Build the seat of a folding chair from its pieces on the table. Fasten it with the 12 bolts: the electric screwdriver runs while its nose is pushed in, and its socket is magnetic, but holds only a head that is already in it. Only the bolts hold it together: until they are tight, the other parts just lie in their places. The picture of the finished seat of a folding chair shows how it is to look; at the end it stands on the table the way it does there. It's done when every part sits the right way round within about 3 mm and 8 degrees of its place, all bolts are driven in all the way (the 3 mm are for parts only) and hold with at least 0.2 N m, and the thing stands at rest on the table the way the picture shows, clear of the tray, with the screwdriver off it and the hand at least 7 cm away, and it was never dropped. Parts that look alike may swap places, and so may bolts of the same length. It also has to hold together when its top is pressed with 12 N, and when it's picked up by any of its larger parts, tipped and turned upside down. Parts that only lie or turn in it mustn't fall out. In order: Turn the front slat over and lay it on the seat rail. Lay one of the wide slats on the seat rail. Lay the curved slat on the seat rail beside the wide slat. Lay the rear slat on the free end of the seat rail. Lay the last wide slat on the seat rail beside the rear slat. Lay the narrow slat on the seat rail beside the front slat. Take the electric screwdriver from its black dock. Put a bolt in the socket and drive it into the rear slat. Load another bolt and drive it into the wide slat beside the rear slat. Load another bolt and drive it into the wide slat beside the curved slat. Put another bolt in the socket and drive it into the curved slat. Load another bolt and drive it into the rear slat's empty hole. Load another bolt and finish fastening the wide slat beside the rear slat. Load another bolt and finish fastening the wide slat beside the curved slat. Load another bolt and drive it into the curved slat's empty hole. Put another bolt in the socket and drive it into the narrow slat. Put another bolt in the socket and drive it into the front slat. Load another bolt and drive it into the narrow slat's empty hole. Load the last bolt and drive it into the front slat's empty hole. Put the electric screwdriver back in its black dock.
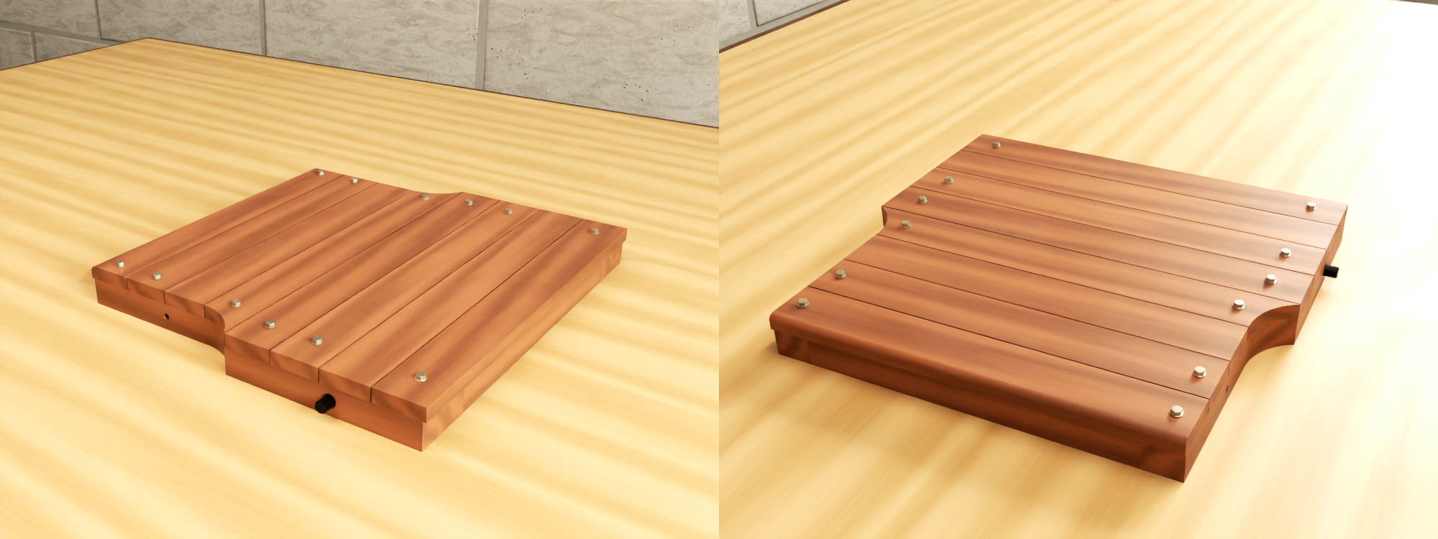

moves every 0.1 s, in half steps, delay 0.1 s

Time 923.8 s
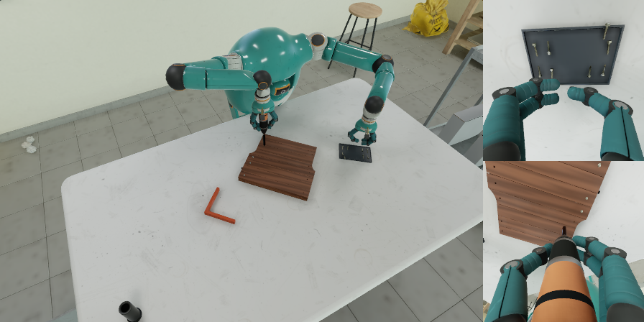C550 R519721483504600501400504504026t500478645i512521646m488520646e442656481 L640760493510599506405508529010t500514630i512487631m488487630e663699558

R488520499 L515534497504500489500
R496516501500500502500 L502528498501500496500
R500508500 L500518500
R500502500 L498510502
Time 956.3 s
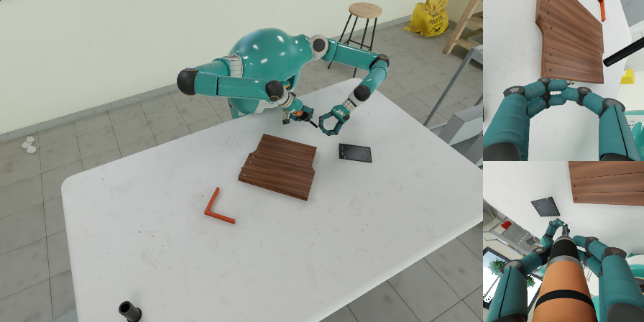C550 R565709485562574525426545549026t500478645i512521646m488520646e454656474 L591742497434567467425442533000t500506629i512497630m488497630e669707580

R520524511507510504500
R511516504503504503500
R505506503
R502502500
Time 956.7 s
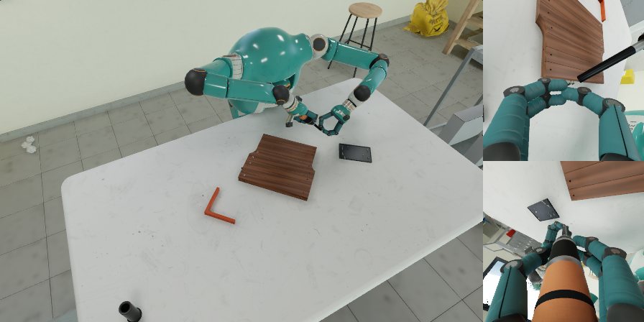C550 R570715487562574525429539559026t500478645i512521646m488520646e461655471 L591742497434567467425442532000t500506629i512497630m488497630e668707580

R500500500
hold
hold
hold
hold
hold
hold
hold
hold
hold
hold
hold
hold
hold
hold
hold
hold
hold
hold
hold
Rm500489496
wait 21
R502502500
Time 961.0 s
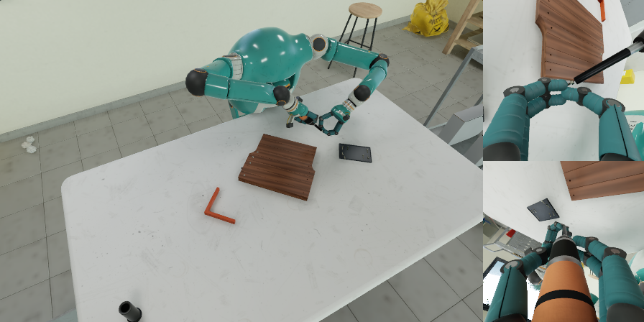C550 R571715488562574525429539559026t500478645i512521646m488520646e461655471 L591742497434567467425442533000t500506629i512497630m488497630e669707580

R506506501
hold
R502500502
hold
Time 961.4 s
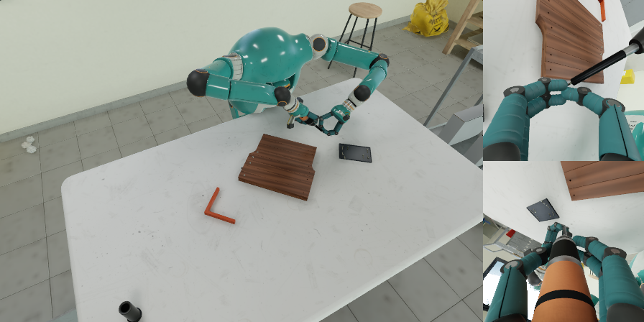C550 R571716488562574525429539559026t500478645i512521646m488520646e462655471 L591742497434567467425442533000t500506629i512497630m488497630e669707580

hold
L500498500
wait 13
Ri500487496
hold
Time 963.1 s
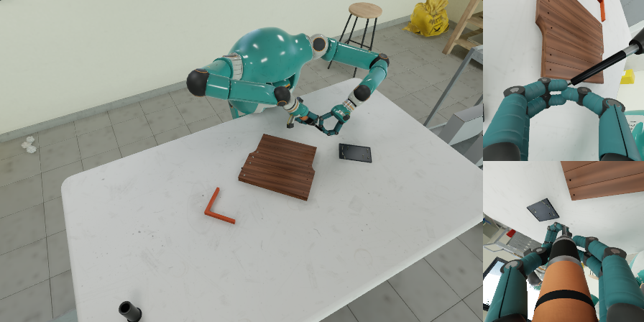C550 R571716488562574525430539559026t500478645i512521646m488520646e462655471 L591742497434567467425442533000t500505629i512497630m488497630e669707580

hold
hold
hold
hold
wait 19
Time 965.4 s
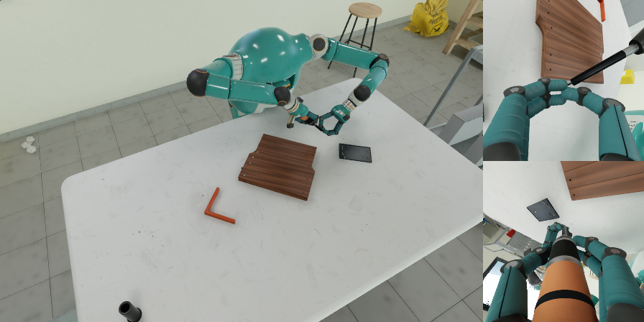C550 R571716488562574525429539559026t500478645i512521646m488520646e462655471 L591742497434567467425442533000t500505629i512497630m488497630e669707580

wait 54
Rm500490497
hold
hold
hold
hold
hold
hold
hold
Rt500515494
hold
hold
hold
hold
hold
hold
hold
hold
hold
hold
hold
hold
L500500500i500502498m500502499
Lt500500499i500499499m500498500
Lt500504501i500495501m500495501
Ri500488496 Lt500506501i500493501m500493501
Li500494501
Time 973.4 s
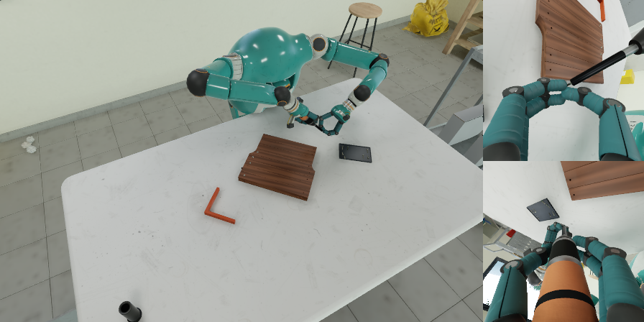C550 R571716488562574525429539559026t500478645i512521646m488520646e462655471 L591742497434567467425442533000t500508629i512494630m488494630e669707580

hold
Li500499500m500499500
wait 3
R498498498
R497496495 L503496503
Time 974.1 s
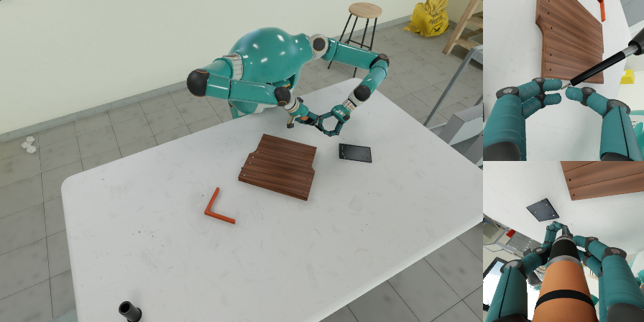C550 R571716488562574525429539559026t500478645i512521646m488520646e462655471 L591742497434567467425442533004t500511629i512490631m488490631e669707580

R494492489497500503500 L511490506504496501500
R493490476496498507500 L517488506510490502500
R491488455493498513500 L522490505520478504500
R490490434489496520500 L524492501534464505500
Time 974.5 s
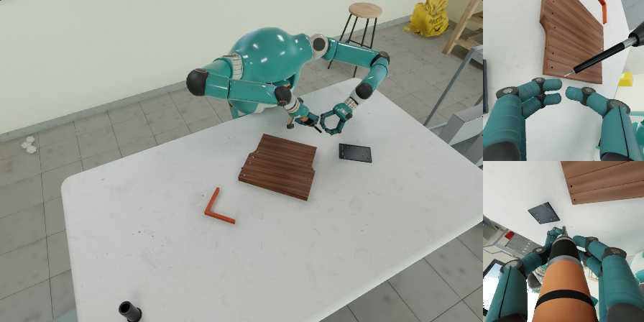C550 R570715482558578524427537557026t500478645i512521646m488520646e463655471 L594740498435569466424439521004t500511629i512490631m488490631e669704582

R491492420487494524500e531486499 L527498500547452508500
R491496410486494528500 L528504496557440510500
R490498406483494529500 L526510493561432509500
R492498406483494529500 L526510491561426509500
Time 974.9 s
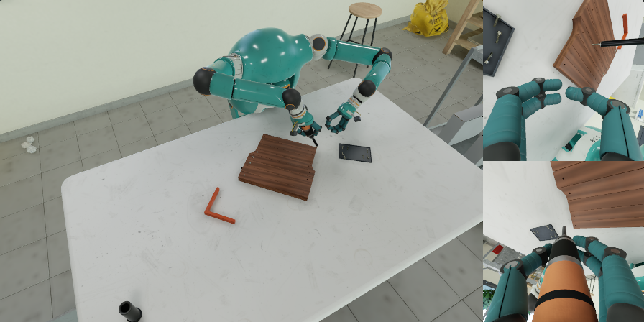C550 R567714463541590517418527550026t500478645i512521646m488520646e471653470 L600741497444577470431437464004t500511629i512490631m488490631e670699580

R490504404483494531500 L526514491561422509500
R489510401483494531500 L526514491559420509500
R490512404485494530500e575502496 L524514493554420506500e495480474
R492516406485494530500 L524516493553418503500
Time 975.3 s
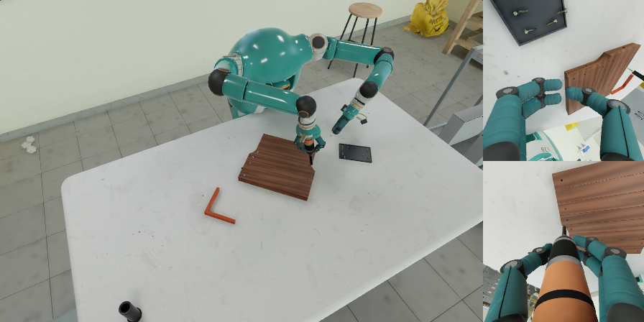C550 R564717442519598509411513544026t500478645i512521646m488520646e486654468 L606745496455586476473462411004t500511629i512490631m488490631e669695575

R493518417486494528500 L524516491549414502500
R494524433489494522500 L526516491547412502500
R494526452492496517500 L526516491543412499500
R496526471494498509500 L524518493540410496500
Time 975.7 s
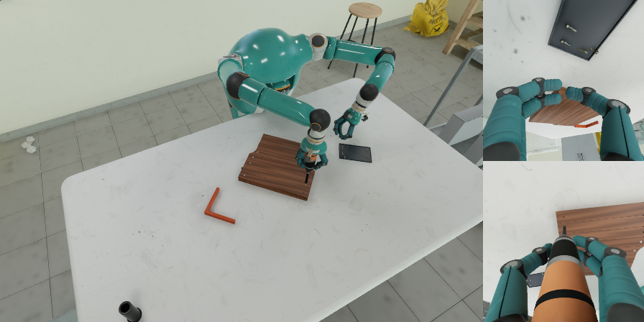C550 R563721427502600502408501540026t500478645i512521646m488520646e499658467 L612748494467593483535495407004t500511629i512490631m488490631e668693569

R499522485495500505500 L524520493536408495500
R501516494 L524520493534408495500e491492474
R502508500 L526522491530406494500
L524520491526406491500
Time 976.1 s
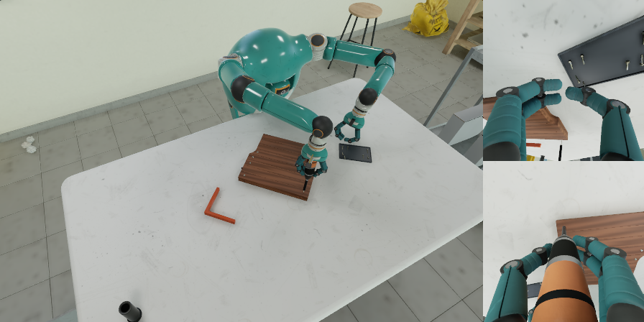C550 R563726425500600500408500539026t500478645i512521646m488520646e501660467 L618753492481597489587512452004t500511629i512490631m488490631e666692564

R500498500 L524522493523406491500
L524524495521406488500
L522526494517412487500
L518530494513426488500e489504477
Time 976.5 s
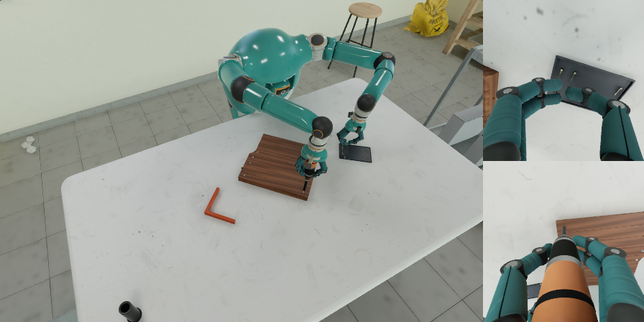C550 R563726425500600500408500540026t500478645i512521646m488520646e501660467 L623758491494600496598507520004t500511629i512490631m488490631e663693558

L513534497508444491500
L509534496505464495500
R500498502 L507530497503480497500
L502524500
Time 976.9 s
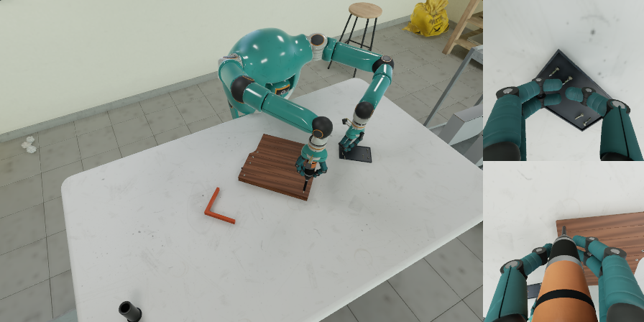C550 R563726425500600500408500540026t500478645i512521646m488520646e501660467 L626764490499600500588501547004t500511629i512490631m488490631e662695555

L500518502500498500500
L500510502
L500504500
hold
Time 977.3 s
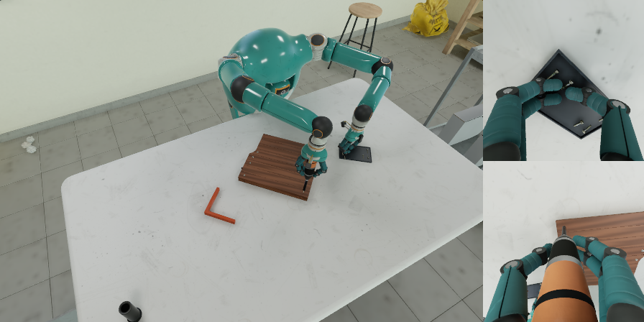C550 R563726425500600500408500540026t500478645i512521646m488520646e501660467 L625767490499600500587501549004t500511629i512490631m488490630e661697555

hold
hold
hold
hold
hold
Lt500500501
hold
Lm500499501
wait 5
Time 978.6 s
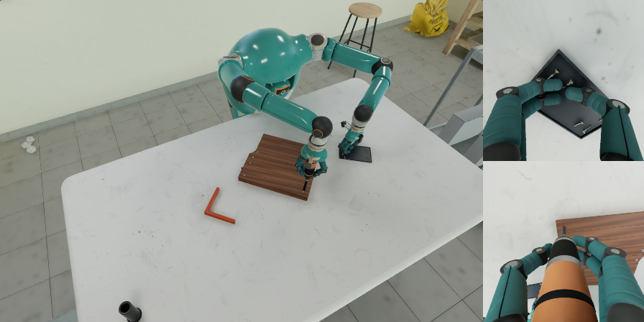C550 R563726425500600500408500540026t500478645i512521646m488520646e501660467 L625767490499600500587501549004t500511629i512490630m488490631e661697555

hold
hold
hold
hold
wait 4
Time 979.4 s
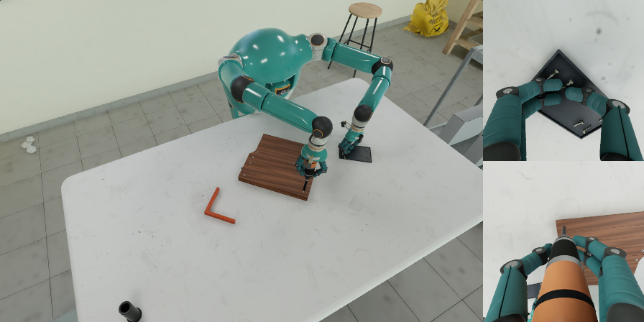C550 R563726425500600500408500540026t500478645i512521646m488520646e501660467 L626767490499600500587501549004t500511629i512490631m488490631e661697555

hold
hold
hold
hold
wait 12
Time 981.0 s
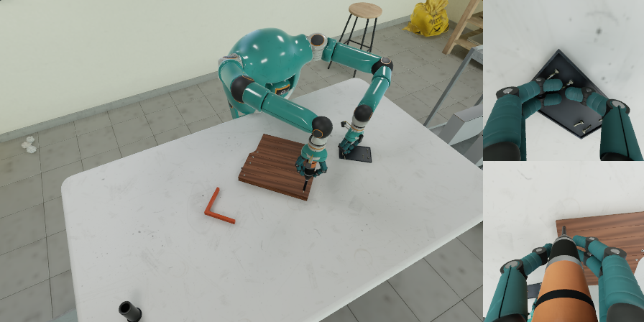C550 R563726425500600500408500540026t500478645i512521646m488520646e501660467 L626767490499600500587501549004t500511629i512490631m488490631e661697555

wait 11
Rm500490496
hold
hold
hold
hold
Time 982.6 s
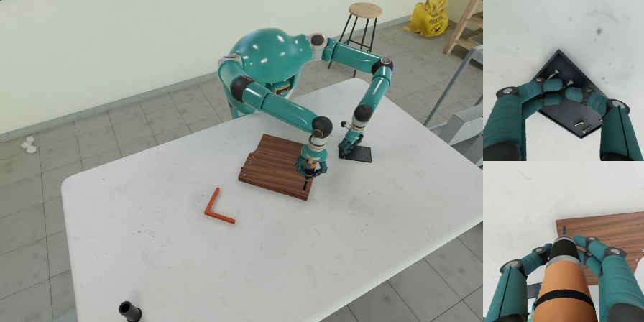C550 R563726425500600500408500540026t500478645i512521646m488520646e501660467 L626767490499600500587501549004t500511629i512490631m488490631e661697555

Ri500487496
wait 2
R500500500 Lt500495500i500505500m500505500
R502504502
R502506502 Li500505500m500505500
Lt500499499i500501499m500501499
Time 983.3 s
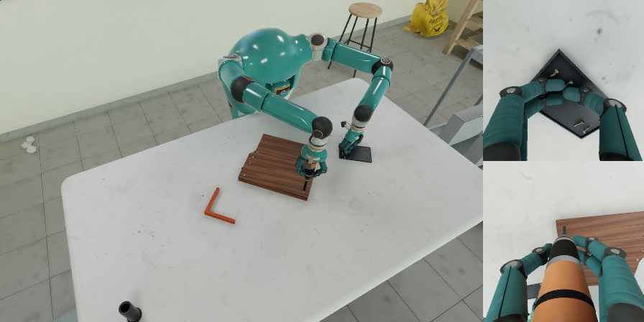C550 R563727426500600500408500540026t500478645i512521646m488520646e501660467 L625767490499600500587501549000t500506629i512495630m488495630e661697555

R500500500 Lt500498498i500502499m500502499
Lt500496497i500504498m500503498
hold
Lt500498500i500501500m500501500
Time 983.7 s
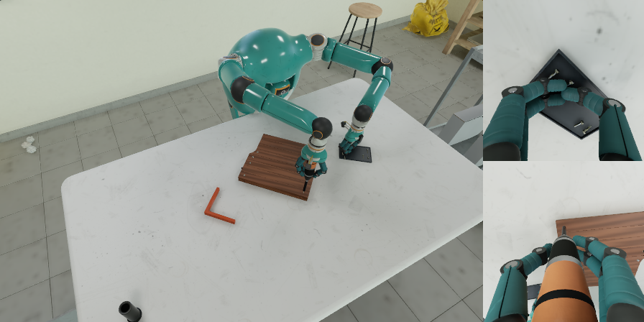C550 R563727426500600500408500540026t500478645i512521646m488520646e501661467 L625768490499600500587501549000t500506628i512496629m488496629e661697555

Lt500498499
hold
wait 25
R498500500 L500500502
R498504500 L500496502
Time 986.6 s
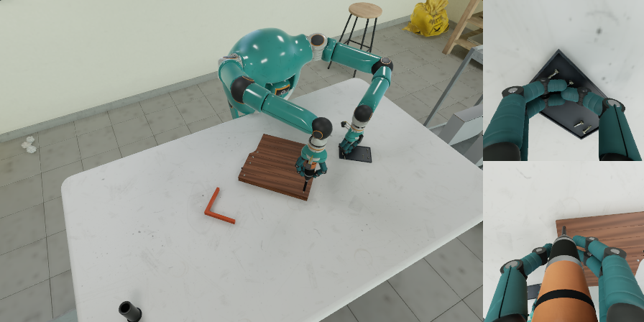C550 R563727426500600500408500540026t500478645i512521646m488520646e501661467 L625768490499600500587501549000t500505629i512496630m488496630e661697555

R498508500 L500490500m500501499
R500508500 L500484498
R500506500 L498474500i500502499
R502506502 L498466500500502500500
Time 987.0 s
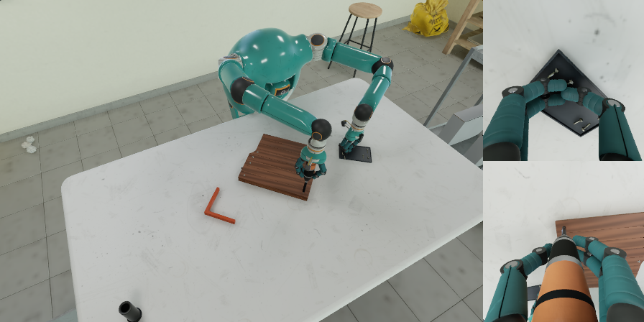C550 R563729425500600500408500540026t500478645i512521646m488520646e501661466 L626766490499600500587501549000t500505629i512496630m488496630e662696555

R502508502 L496462499498512502500
R500514500 L494464501497522503500
R500518500t500516494 L489468502495536505500
R500518500 L487472503492548509500
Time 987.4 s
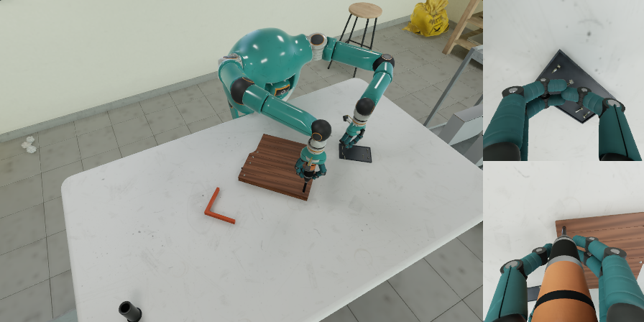C550 R563730426500600499408500540025t500478645i512521646m488520646e501662466 L625758490498600499591502541000t500505629i512496630m488496630e662693556

R498516500 L483478504490558510500
R498516500m500489497 L483486504490564510500
L481488502488566510500e507494516
L481488502486566509500
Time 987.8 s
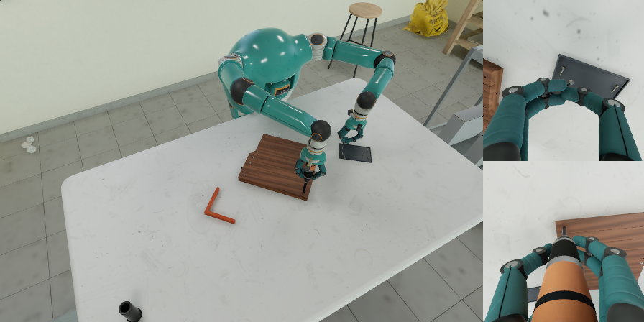C550 R563730426500600499408501540025t500478645i512521646m488520645e501662466 L620753492489599494599511494000t500505629i512496630m488496630e664691560

L481488502484566507500
R498516500 L481490504482566506500
L479488502480566506500
Rm500490496 L479490502478566506500
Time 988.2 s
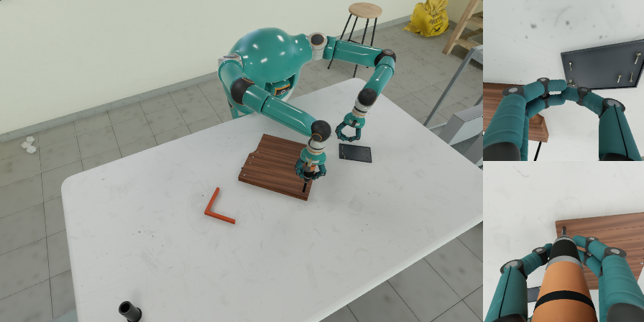C550 R563731426500600499408501540025t500478645i512521646m488520646e501662466 L616751492481598489587512452000t500505629i512496630m488496630e665691563

R500516498 L481488502476566505500
L481488504475566503500
L481490504475564503500
Rt500516494i500486496m500489497 L481490502473562502500
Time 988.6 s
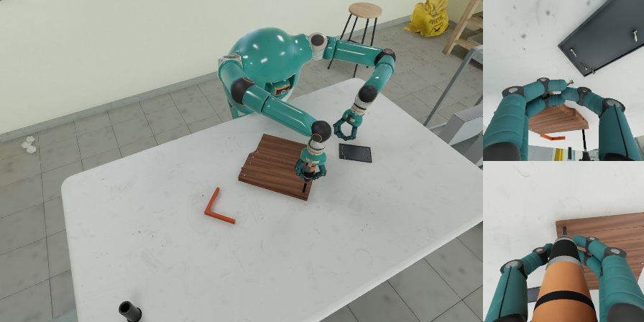C550 R563731426500600499408500540025t500478645i512522646m488520645e501662466 L612748493471595485553502415000t500505629i512496630m488496630e666693566

Ri500486495 L481492502471562502500e505502515
L483492502469562500500
L481492504467562499500
R498514500m500489496 L481492504466560499500
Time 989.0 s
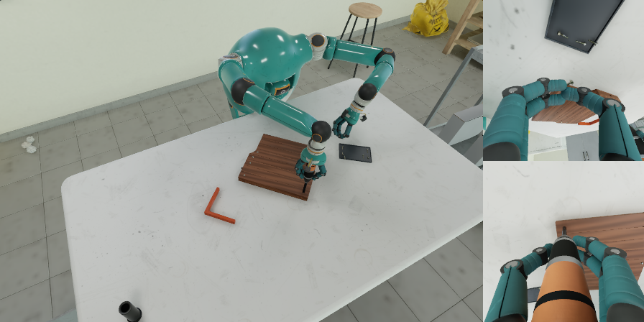C550 R563731426500600499408500540025t500478645i512522646m488520646e501662466 L607746494461590480504480402000t500505629i512496630m488496630e668695570

L481494504466560499500
R498514500t500517493i500485495 L481494504464558498500
L479496504462556498500
R498516500 L481496502460556495500
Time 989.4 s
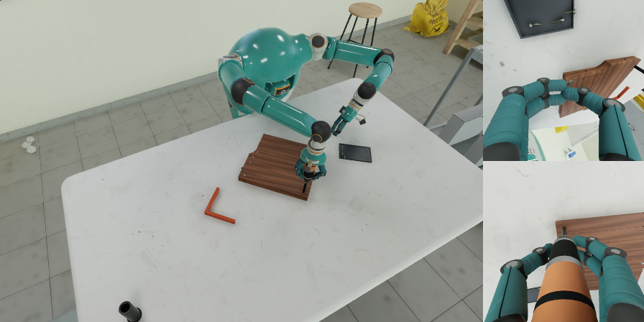C550 R563731426500600499408500540025t500478645i512522646m488520645e501662466 L603744495454585476467458415000t500505629i512496630m488496630e668697573

L481496502458556495500
L479496502458556495500
R498516500 L479498504456554495500e502512511
L479498504455552492500
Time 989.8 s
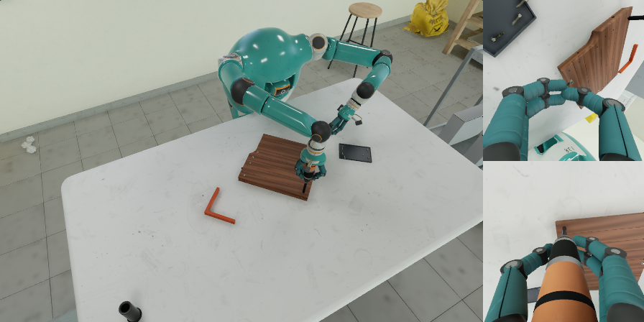C550 R563731426500600499408500540025t500479645i512522646m488520645e501662466 L598743495446579472437439452000t500505629i512496630m488496629e669700575

L481498502455550492500
Rm500488496 L482498500455548492500
L481502502459544493500
L483500502462538494500
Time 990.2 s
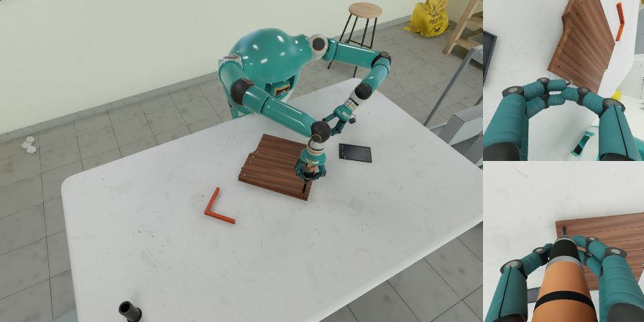C550 R563731426500600499408501540025t500479645i512522646m488520645e501663466 L593742496438571467423436506000t500505629i512496630m488496629e669705578

R498516500 L489500502472528496500
L494500501482518498500
hold
R500516500 L500500498496502499500
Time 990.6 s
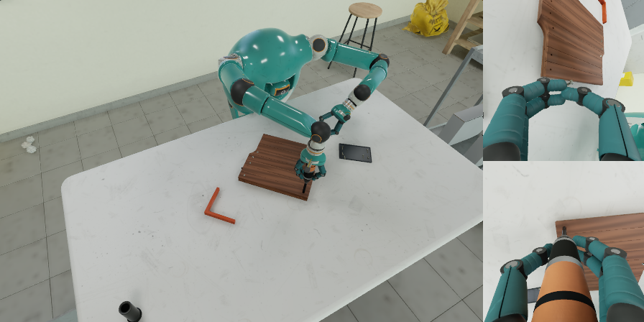C550 R563732426500600499408501540025t500479645i512521646m488520645e501663466 L591742497434567467425442532000t500505629i512496630m488496629e669708579

hold
hold
L500502498
R498516500
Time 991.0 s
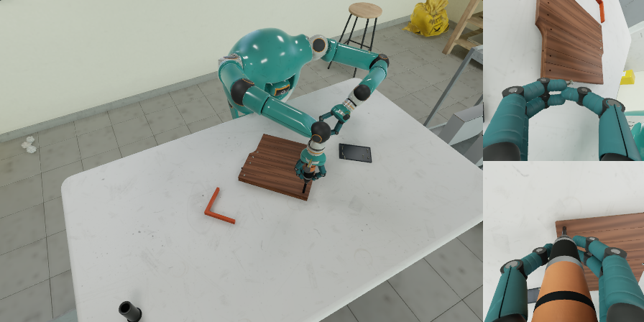C550 R563732426500600499408500540025t500479645i512522646m488520645e501663466 L591742496434567466425442533000t500505629i512496630m488496629e669708580

hold
hold
hold
R498516500
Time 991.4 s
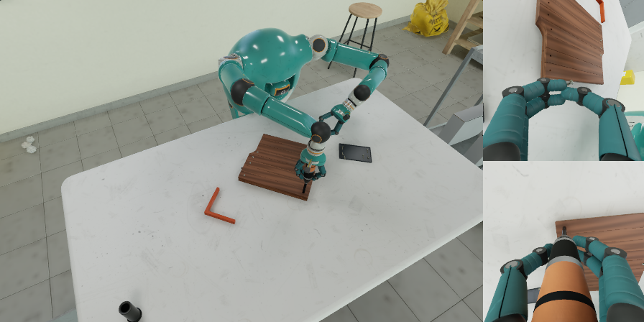C550 R563732426500600499408500540025t500479645i512522646m488520645e501663466 L591742496434567466425442533000t500505629i512496630m488496629e669708580

hold
hold
hold
R500516500502500500500
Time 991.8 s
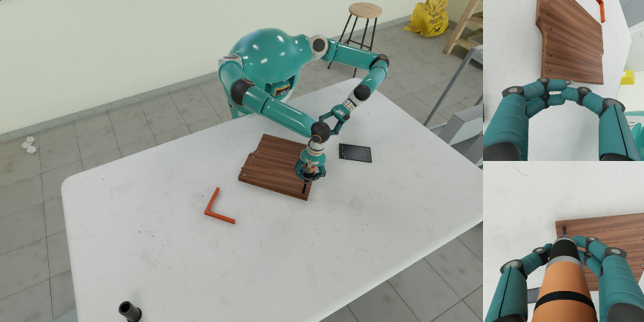C550 R563732426500600499408501539025t500478645i512522646m488520645e501663466 L591742496434567466425442533000t500505629i512496630m488496629e669708580

hold
hold
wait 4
R498510500500498500500
R498504500500494500500
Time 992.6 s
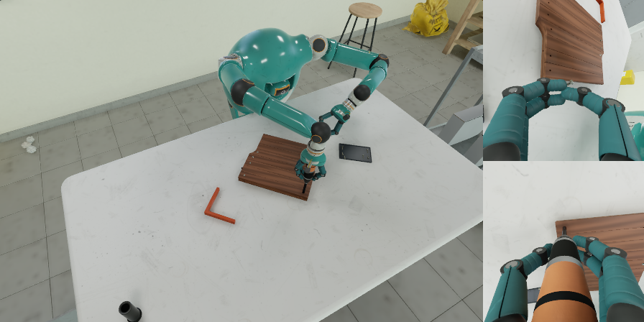C550 R563732426500600500408500539025t500479645i512522646m488520645e501663466 L591742496434567466425442533000t500505629i512496630m488496629e669708580

R498498500e500494502
R498494500
R500492500
R500490500t500518493
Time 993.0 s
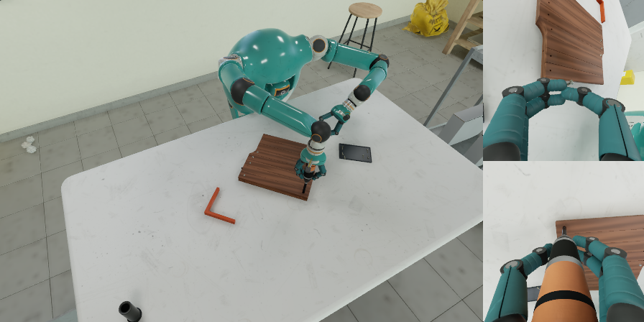C550 R563731426500600500407500537025t500478645i512522646m488520645e501662466 L591742496434567466425442532000t500505629i512496630m488496629e669708579

R500488500
hold
Rm500489496
Rt500517493
